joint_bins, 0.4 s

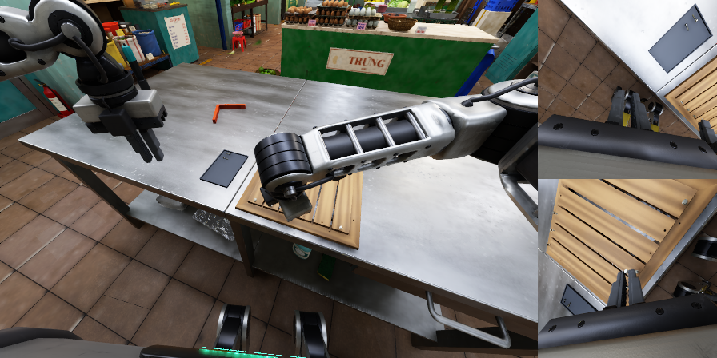R joints 90 15 -98 120 -115 96 -10, 368 -20 835, 40 -11 -91, -84 -45 -31, 6. L joints 104 64 -92 114 -80 97 -114, 390 270 931, 0 0 -100, 25 -97 0, 12. Torso joints 312. Base. Head 4 48. Camera 118 6 1183, 66 5 -75, 8 -100 0

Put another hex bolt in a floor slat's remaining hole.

167 118 81 156 153 133 116 10 127 128 128 128 128 127 128 28 129 128 128 128 128 128
